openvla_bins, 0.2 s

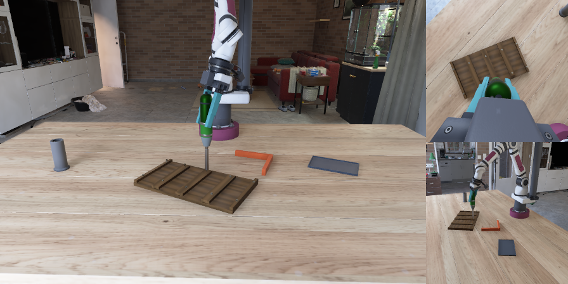R -24 -58 856, -29 95 14, -56 -28 78, 35. Camera 410, 0 -94 -34

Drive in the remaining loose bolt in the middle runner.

128 128 128 128 128 128 82
